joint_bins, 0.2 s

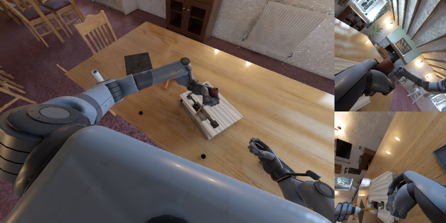R joints -49 53 11 124 131 -29 27, 360 -286 121, 35 94 1, 77 -29 -56, 0, tips 18 39 107, 24 50 109, 6 43 72, -13 41 64. L joints 41 33 -47 86 139 -72 6, 407 -72 227, -91 -41 0, -41 91 6, 0, tips 38 -59 105, 24 -37 70, 6 -36 69, -12 -33 63. Torso joints 672. Base. Head 21 62. Camera 110 23 648, 44 17 -88, 36 -93 0

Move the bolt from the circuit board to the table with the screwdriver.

128 128 128 128 128 128 128 0 128 128 128 128 128 128 128 128 128 128 128 128 144 119 120 116 122 111 137 0 128 128 128 128 128 128 128 128 128 128 128 128 128 128 128 128 128 128
